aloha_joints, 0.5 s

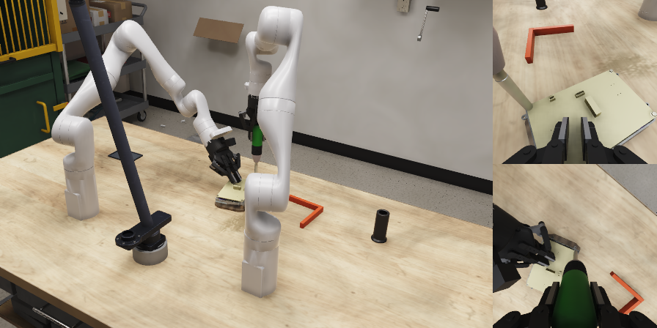R joints 24 33 -12 79 6 68 0, 497 -57 218, -1 1 -100, 60 -80 -1, 35. L joints -14 62 -43 103 -24 29 115, 447 2 60, -19 -72 -66, -96 26 -1, 14. Camera -912 -861 917, 77 46 -45, 52 -85 2
[-0.241, 1.076, -0.759, 1.801, -0.410, 0.504, 2.007, 0.17, 0.426, 0.571, -0.206, 1.386, 0.108, 1.195, -0.002, 0.41]

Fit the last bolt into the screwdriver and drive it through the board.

[-0.233, 1.089, -0.749, 1.803, -0.407, 0.487, 2.008, 0.16, 0.423, 0.569, -0.207, 1.399, 0.106, 1.179, -0.002, 0.30]
